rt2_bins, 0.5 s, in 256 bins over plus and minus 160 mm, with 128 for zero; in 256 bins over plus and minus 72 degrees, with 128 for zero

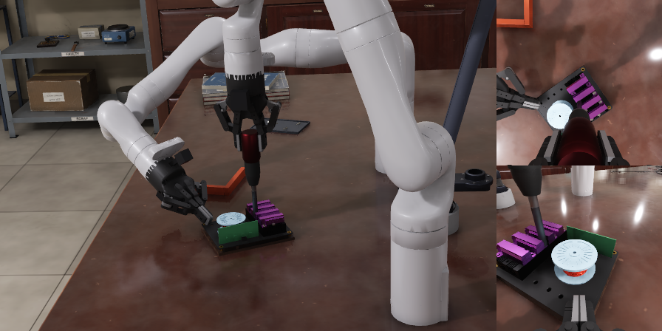R 481 -3 797, -69 51 -52, 60 80 0, 0. L 366 17 968, -1 -5 -100, -98 17 0, 37. Camera 175 1571 1524, 12 -92 -36, -99 -10 -7

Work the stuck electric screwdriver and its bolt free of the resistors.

0 128 128 128 128 128 128 255 127 128 127 128 128 122 172
